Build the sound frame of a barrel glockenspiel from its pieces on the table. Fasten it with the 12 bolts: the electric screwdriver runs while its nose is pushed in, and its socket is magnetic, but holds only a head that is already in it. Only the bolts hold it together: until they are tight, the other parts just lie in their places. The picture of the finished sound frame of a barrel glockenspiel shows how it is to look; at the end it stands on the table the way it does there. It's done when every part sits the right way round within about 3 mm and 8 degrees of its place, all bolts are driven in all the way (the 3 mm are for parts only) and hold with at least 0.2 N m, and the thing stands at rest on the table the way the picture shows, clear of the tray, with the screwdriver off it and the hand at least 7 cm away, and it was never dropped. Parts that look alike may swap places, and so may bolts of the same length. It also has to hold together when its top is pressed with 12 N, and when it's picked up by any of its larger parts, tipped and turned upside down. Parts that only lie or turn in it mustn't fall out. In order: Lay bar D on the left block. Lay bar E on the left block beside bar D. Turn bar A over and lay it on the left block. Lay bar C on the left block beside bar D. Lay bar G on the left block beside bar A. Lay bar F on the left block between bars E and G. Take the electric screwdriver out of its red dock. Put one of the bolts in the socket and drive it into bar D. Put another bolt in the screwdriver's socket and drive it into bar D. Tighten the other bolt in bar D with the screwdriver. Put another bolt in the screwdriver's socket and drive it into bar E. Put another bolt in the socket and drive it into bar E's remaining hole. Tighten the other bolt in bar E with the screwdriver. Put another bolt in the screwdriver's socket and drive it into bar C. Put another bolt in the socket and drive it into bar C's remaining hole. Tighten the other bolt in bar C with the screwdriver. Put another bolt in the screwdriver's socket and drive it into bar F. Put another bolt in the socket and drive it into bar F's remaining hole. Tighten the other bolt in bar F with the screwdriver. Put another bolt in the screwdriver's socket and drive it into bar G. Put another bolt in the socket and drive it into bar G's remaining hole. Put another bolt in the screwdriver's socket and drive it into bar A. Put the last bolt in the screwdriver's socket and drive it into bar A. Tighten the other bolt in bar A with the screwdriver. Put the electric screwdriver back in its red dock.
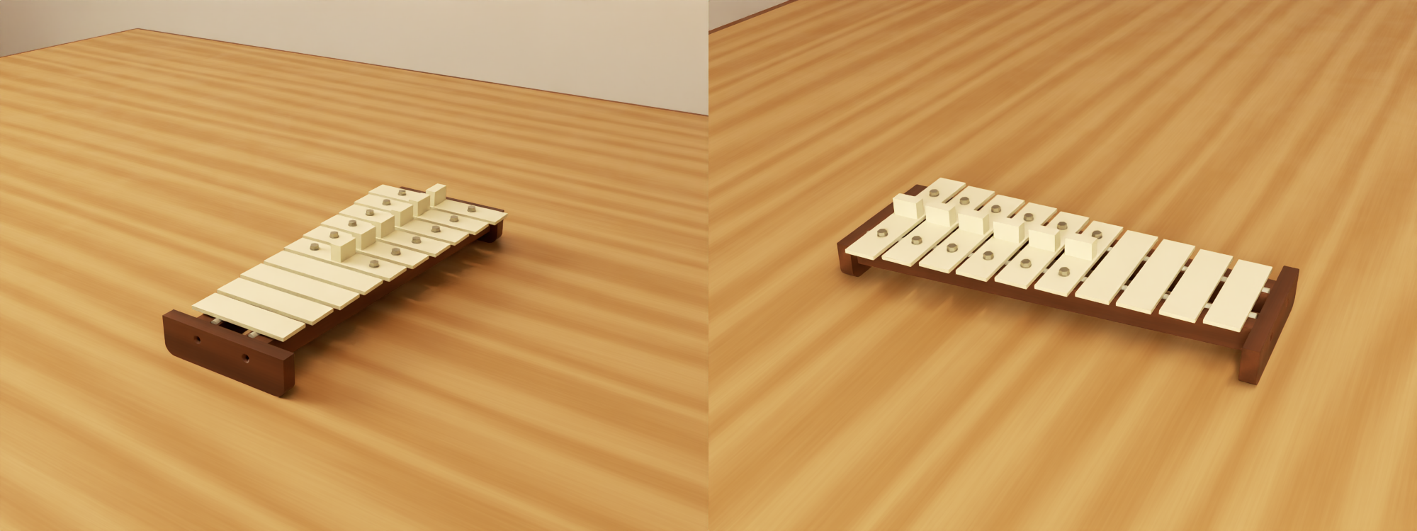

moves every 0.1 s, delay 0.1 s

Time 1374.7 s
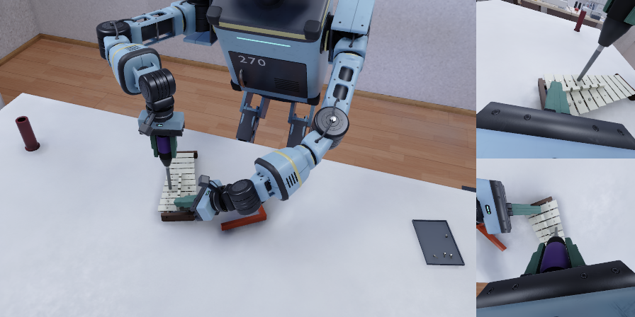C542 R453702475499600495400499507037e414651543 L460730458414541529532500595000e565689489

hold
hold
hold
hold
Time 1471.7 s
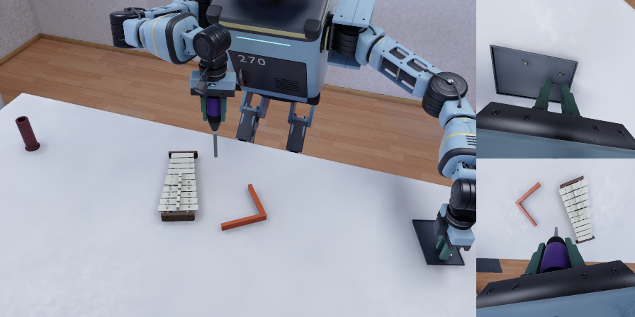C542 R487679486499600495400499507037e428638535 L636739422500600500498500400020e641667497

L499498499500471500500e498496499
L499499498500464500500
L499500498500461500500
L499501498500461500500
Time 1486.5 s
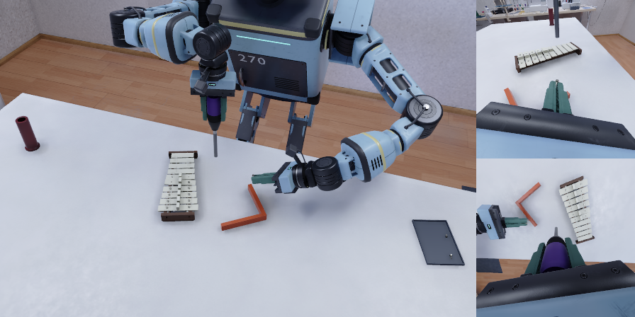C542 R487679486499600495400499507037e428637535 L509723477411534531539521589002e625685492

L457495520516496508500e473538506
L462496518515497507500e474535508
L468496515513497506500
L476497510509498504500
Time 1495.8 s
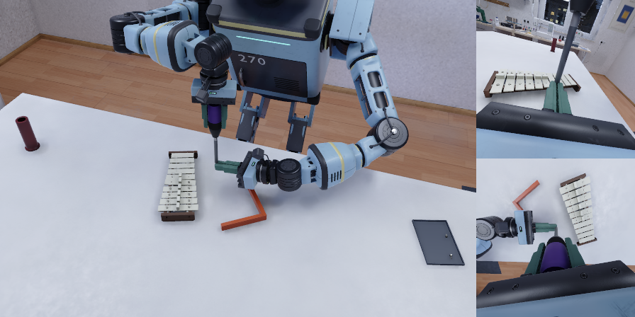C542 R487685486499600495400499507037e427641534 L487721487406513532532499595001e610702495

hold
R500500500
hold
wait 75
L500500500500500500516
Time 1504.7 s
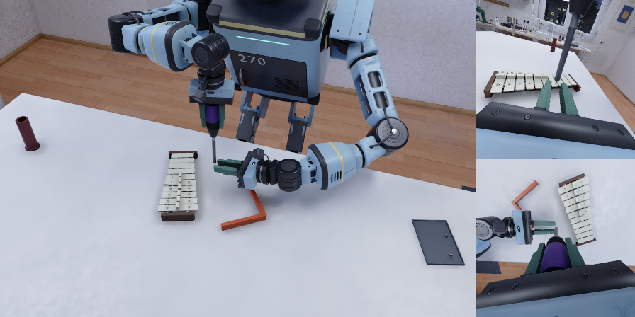C542 R484685487499600495400499507037e424641537 L487721487406513532532499595017e611702496

R469503497 L498502490498500496500
R462506496 L485503485497500492500
R456508495 L471503479496500488500
R456509494 L463504475495500485500
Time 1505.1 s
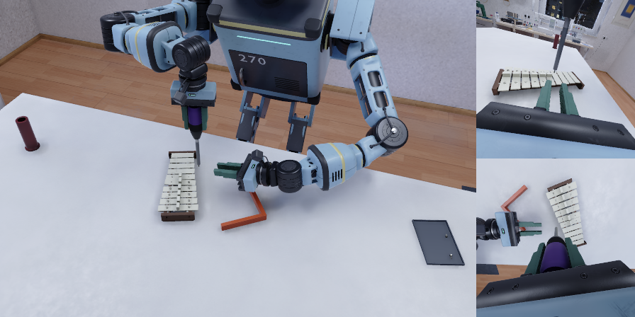C542 R470687485499600495400499507037e415644543 L484722481408521532532499595017e603697491

R462508494 L460503472494500484500
R471508495 L461503473494500485483
R483512497 L465503476494499486500
R492515499 L471505481495499488500
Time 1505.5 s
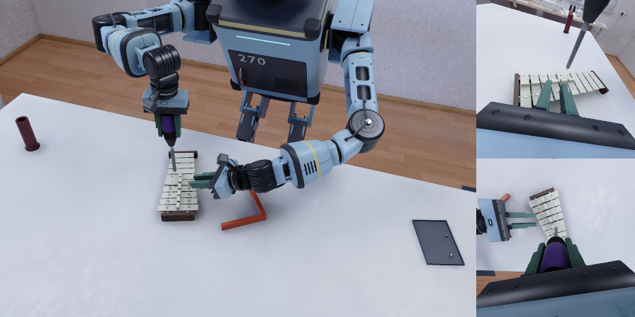C542 R454691482499600495400499507037e410648547 L467724469415544530533499594005e580684485

R498512500 L481508488497500492500
R500508500 L489511493498500495500
R501504500 L496512497
R501502500 L499512499
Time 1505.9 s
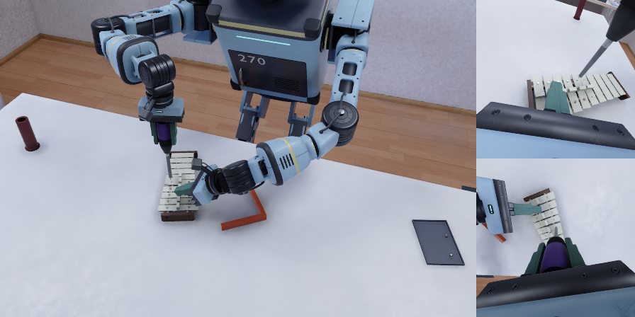C542 R453697482499600495400499507037e410650548 L459727464421554528533500595000e569682486

R500501500 L500510500
R500501500 L500507501
hold
L501506500
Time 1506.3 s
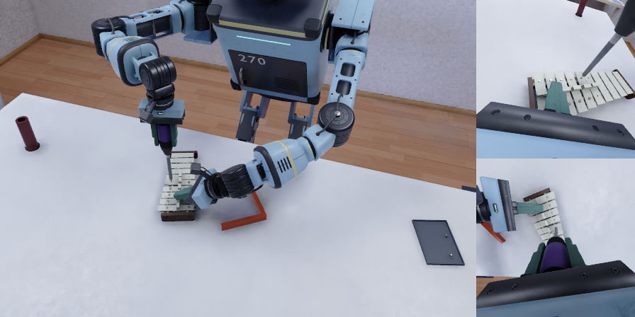C542 R453698482499600495400499507037e410650548 L459730464420554527532500595000e568684487

hold
hold
hold
hold
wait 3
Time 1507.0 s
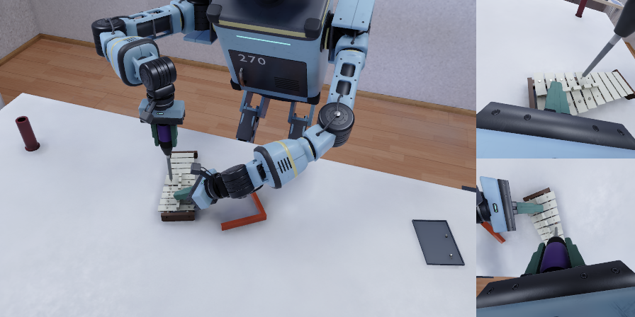C542 R453698482499600495400499507037e410650547 L459730464420554527532500595000e568684487

hold
hold
hold
hold
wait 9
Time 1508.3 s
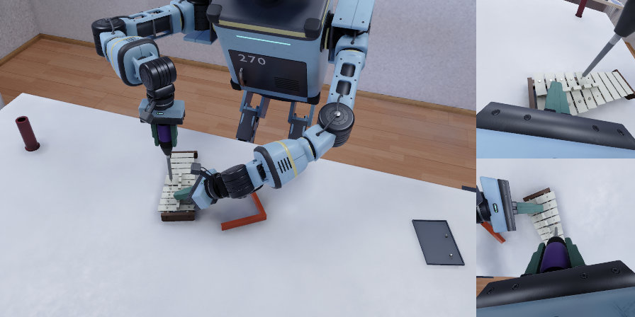C542 R453698482499600495400499507037e410650547 L459730464420554527532500595000e568684487

hold
hold
hold
hold
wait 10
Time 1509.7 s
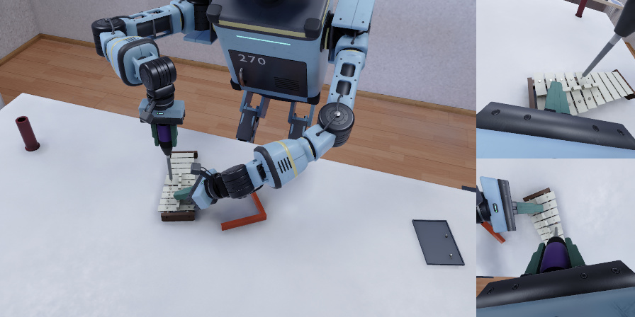C542 R453698482499600495400499507037e410650547 L459730464420554527532500595000e568684487

hold
hold
hold
hold
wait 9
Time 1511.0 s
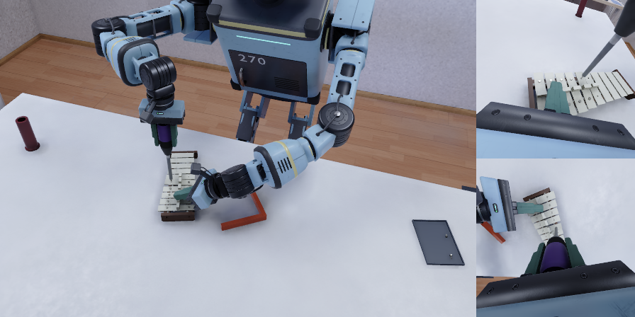C542 R453698482499600495400499507037e410650547 L459730464420554527532500595000e568684487

hold
hold
hold
hold
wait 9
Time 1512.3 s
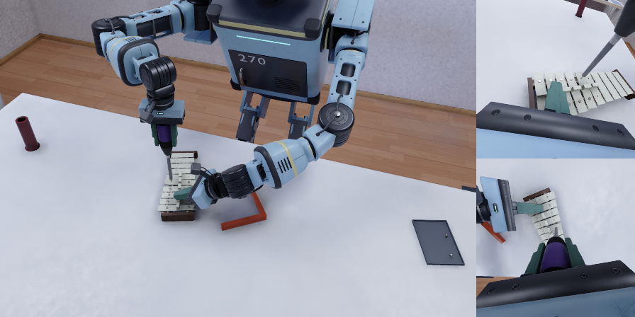C542 R453698482499600495400499507037e410650547 L459730464420554527532500595000e568684487

hold
hold
hold
hold
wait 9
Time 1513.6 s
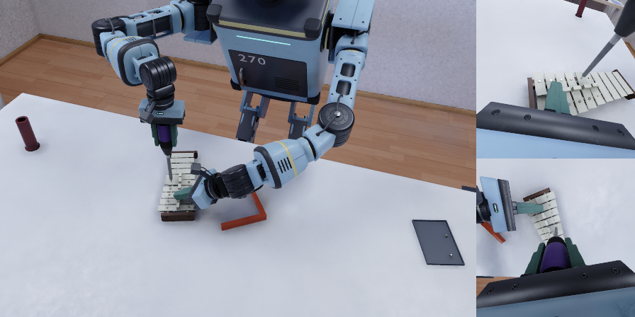C542 R453698482499600495400499507037e410650547 L459730464420554527532500595000e568684487

hold
R500501499
R500502499
R500502499
R500500499
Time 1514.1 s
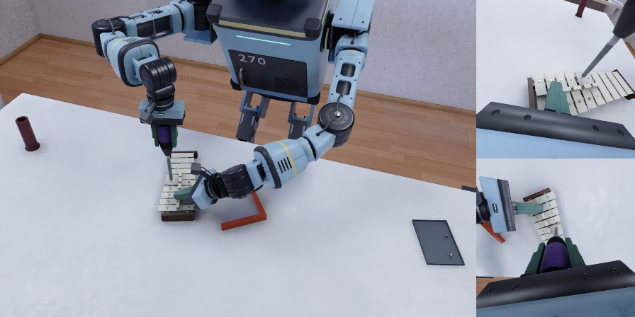C542 R453698482499600495400499507037e410651547 L459730464420554527532500595000e568684487

hold
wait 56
R500500500
R500501500
R500502500
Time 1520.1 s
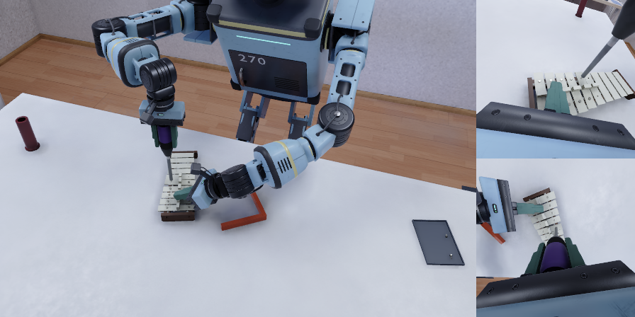C542 R453699482499600495400499507037e410651547 L459730464420554527532500595000e568684487

hold
R500500499
R500499498
R500500497
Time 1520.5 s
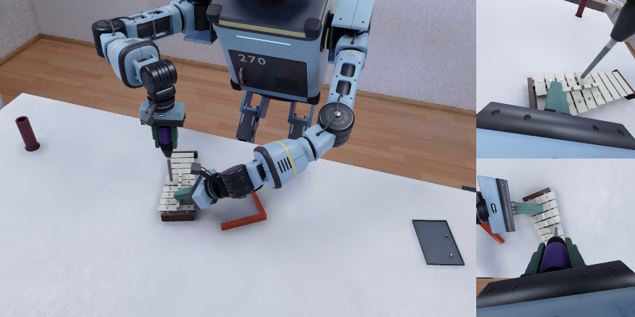C542 R453699482499600495400499507037e410651547 L459730464420554527532500595000e568684487

hold
R500501499
R500500500
hold
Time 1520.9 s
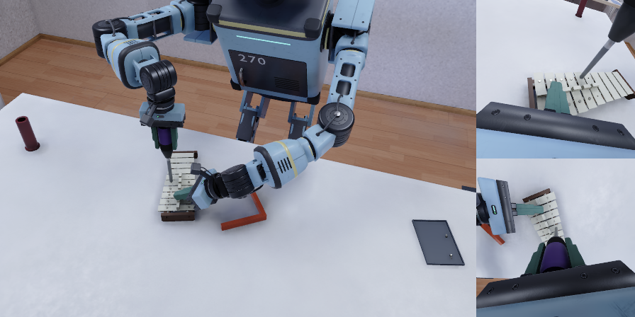C542 R453700481499600495400499507037e410651547 L459730464420554527532500595000e568684487

hold
hold
hold
hold
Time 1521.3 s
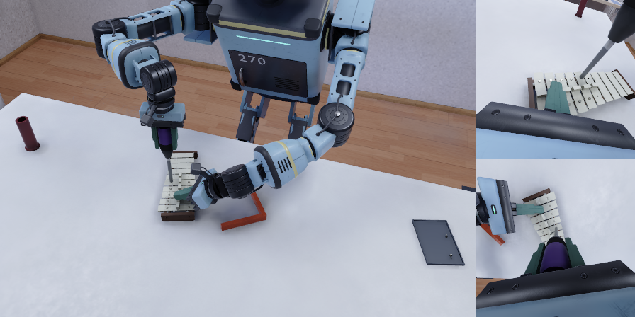C542 R453700482499600495400499507037e410651547 L459730464420554527532500595000e568684487

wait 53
R500501499
R500502499
R500502500
hold
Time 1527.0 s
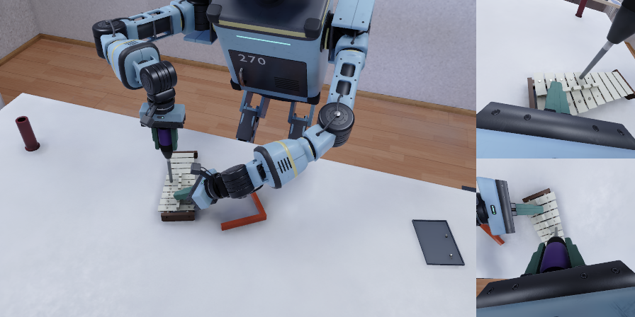C542 R453700481499600496400499507037e410652547 L459730464420554527532500595000e568684487

hold
hold
hold
hold
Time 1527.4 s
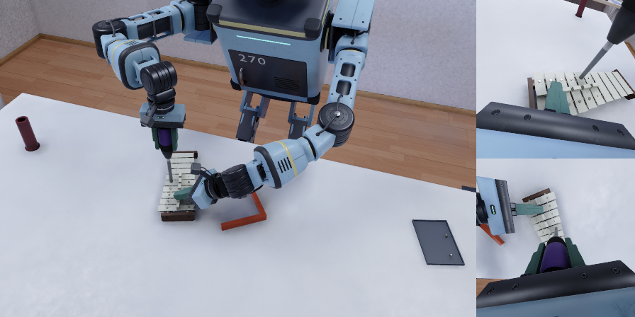C542 R453700482499600495400499507037e410652547 L459730464420554527532500595000e568684487

hold
hold
hold
hold
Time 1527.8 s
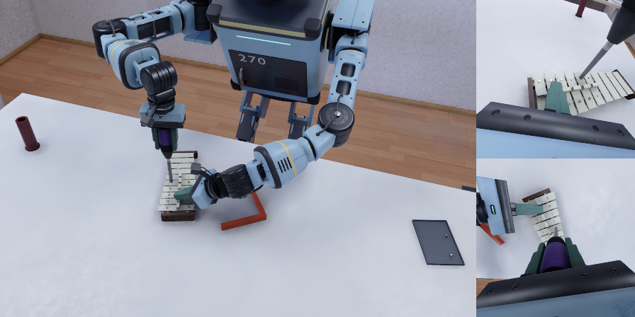C542 R453700482499600495400499507037e410652547 L459730464420554527532500595000e568684487

hold
hold
hold
hold
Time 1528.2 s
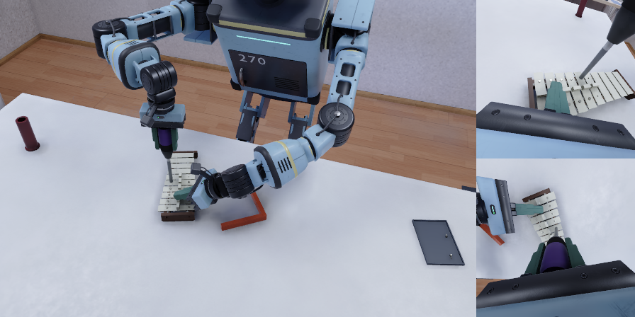C542 R453700482499600495400499507037e410652547 L459730464420554527532500595000e568684487

hold
hold
hold
hold
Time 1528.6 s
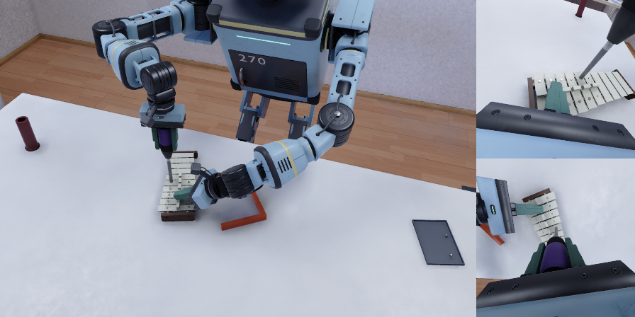C542 R453700482499600495400499507037e410652547 L459730464420554527532500595000e568684487

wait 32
R500501499
R500503499
R500505500
R500506500
R500507499
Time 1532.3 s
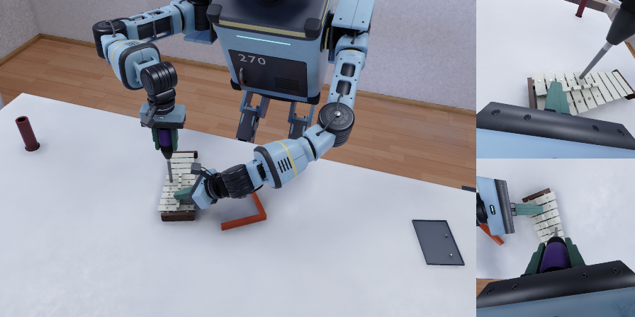C542 R454701482498600495400499507037e410652547 L459730464420554527532500595000e568684487

R499508499
hold
R500507500
hold
